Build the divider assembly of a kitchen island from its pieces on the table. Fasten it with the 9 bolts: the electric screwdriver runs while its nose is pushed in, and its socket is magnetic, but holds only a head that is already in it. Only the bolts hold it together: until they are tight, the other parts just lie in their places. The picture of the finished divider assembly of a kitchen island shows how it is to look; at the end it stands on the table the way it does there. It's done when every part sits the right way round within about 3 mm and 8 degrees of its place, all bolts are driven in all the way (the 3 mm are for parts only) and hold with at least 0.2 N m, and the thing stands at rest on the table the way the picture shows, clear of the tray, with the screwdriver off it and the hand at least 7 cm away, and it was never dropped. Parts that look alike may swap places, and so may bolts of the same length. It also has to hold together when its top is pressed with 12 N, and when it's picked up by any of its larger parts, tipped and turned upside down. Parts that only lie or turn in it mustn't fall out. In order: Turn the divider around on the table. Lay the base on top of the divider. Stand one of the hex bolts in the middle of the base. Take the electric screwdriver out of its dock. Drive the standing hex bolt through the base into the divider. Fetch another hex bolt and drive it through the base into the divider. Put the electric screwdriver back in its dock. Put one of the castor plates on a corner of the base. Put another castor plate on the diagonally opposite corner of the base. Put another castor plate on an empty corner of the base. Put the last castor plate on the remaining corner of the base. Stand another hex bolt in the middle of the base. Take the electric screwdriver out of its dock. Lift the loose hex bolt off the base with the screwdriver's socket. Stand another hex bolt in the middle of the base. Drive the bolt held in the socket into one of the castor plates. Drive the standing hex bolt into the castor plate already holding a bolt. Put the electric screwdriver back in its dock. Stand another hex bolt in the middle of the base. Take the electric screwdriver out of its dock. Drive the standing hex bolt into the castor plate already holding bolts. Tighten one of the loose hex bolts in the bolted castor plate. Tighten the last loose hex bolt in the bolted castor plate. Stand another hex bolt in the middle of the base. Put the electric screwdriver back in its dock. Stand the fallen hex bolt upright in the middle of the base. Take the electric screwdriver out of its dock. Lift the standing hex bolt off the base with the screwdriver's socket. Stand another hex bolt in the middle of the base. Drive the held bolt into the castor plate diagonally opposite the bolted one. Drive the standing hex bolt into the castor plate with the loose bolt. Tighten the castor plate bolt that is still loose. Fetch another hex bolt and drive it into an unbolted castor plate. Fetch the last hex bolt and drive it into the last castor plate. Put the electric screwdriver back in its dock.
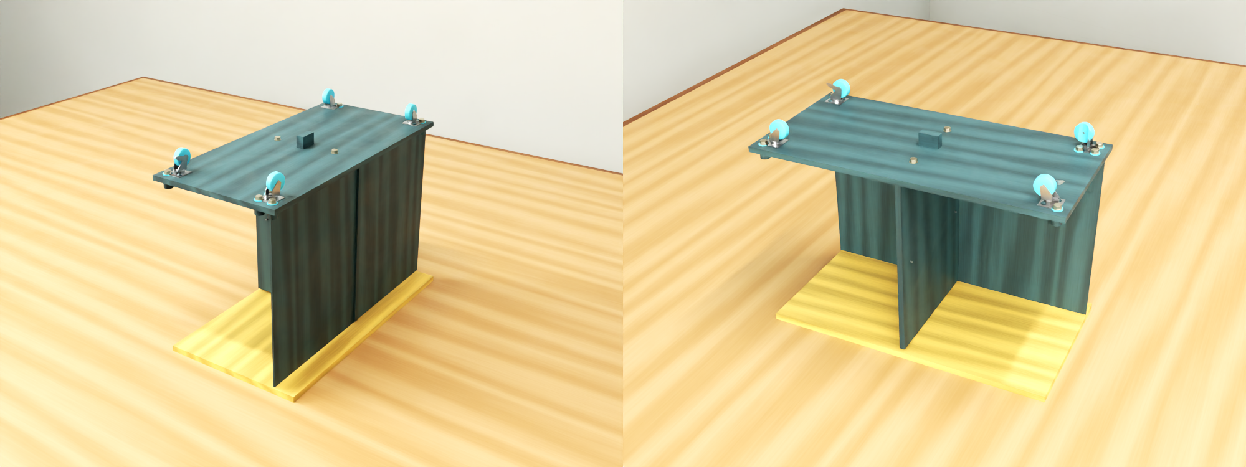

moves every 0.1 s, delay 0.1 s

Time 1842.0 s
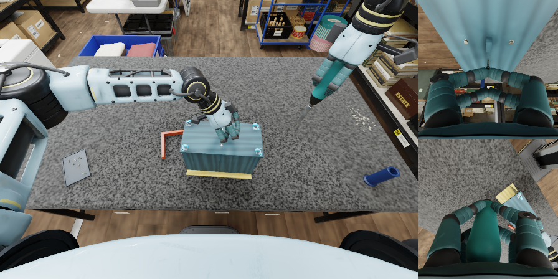C558 R569569334505600499430503428006t522489628i519512629m481504626r481492627e614539276 L521615329556583497506499600000t519506609i519493610m481494609r481506609e419551303 E500558

L502506498498500477500
L500507499499500476500
L496507500499500482500
L494505500i500507495
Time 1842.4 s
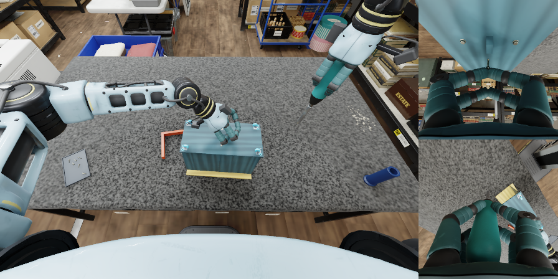C558 R569569334505600499430503428006t522489628i519512629m481504626r481492627e614539276 L523616329571570495506500600000t519505609i519493610m481494609r481506609e414559300 E500558

L493502500500500498500
L493499499501500506500
L494498499501500510500
L495498499501500511500
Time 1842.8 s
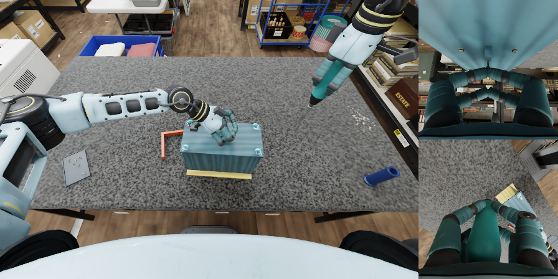C558 R569569334505600499430503428006t522489628i519512629m481504626r481492627e614539276 L522617330575566495506500600000t519506609i519493610m481494609r481506609e411563298 E500558

L496499500501499509500
L496500499
L497499499
hold
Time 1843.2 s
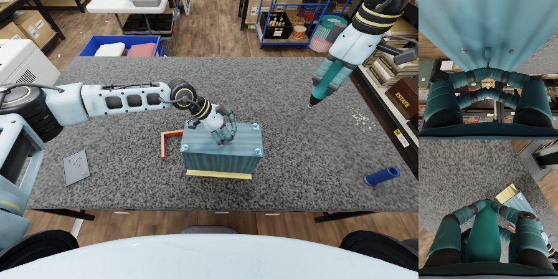C558 R569569334505600499430503428006t522489628i519512629m481504626r481492627e614539276 L520617330568573496506499600000t519506609i519493610m481494609r481506609e413558300 E500558

hold
hold
hold
L500499499
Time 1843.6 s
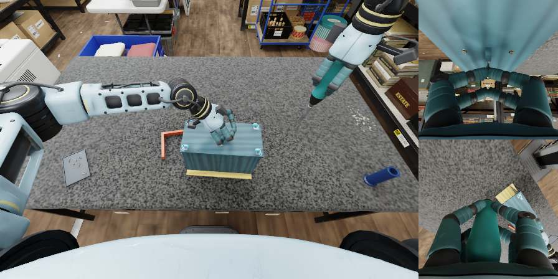C558 R569569334505600499430503428006t522489628i519512629m481504626r481492627e614539276 L520617330568574497506499600000t519506609i519493610m481494609r481506609e413558300 E500558

hold
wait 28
L499500498
L498501498
L498502498
